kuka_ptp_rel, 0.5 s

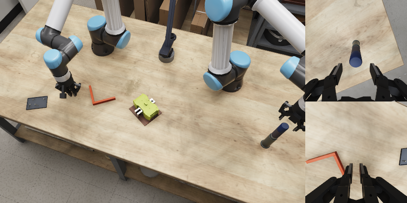R joints -10 0 123 123 90 150, 504 -363 133, 0 1 -100, 34 -94 -1, 16. L joints -56 -12 113 100 90 -86, 392 670 266, 0 0 -100, 50 87 0, 62. Camera 1011 281 1221, -47 -18 -86, -34 94 -1

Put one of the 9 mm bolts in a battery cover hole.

R: PTP_REL {A1 -12.81, A2 5.61, A3 -2.67, A4 2.75, A5 0.04, A6 -1.16}
